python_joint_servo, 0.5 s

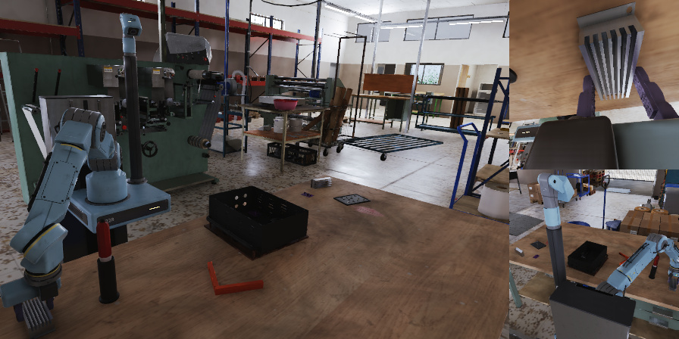R joints 27 60 -12 72 -15 69 -54, 554 -347 30, -22 1 -98, -3 -100 0, 46. Torso joints 481. Base. Camera 1324 -483 559, -66 70 -28, 72 70 4
arm.servo_j([0.467, 1.056, -0.208, 1.249, -0.255, 1.212, -0.936])
arm.gripper.move(0.046)
torso.move(0.481)
base.move(0.000, 0.000, 0.000)

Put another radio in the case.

arm.servo_j([0.466, 1.045, -0.210, 1.248, -0.260, 1.224, -0.941])
arm.gripper.move(0.041)
